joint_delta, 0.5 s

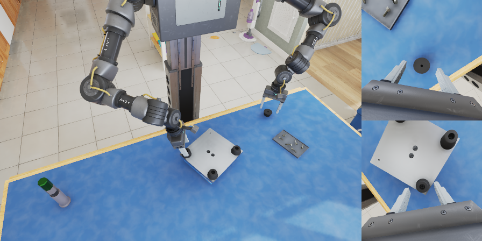R joints 43 36 -65 98 -69 -30 62, 459 -178 118, 11 29 -95, 94 -34 0, 62. L joints 42 61 -96 109 -35 -33 -106, 321 353 49, 12 -12 -99, -71 -71 0, 76. Torso joints 898. Base. Camera 981 -349 929, -63 18 -75, 31 95 -2

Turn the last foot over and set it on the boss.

L480482497463530507475500 B500500500
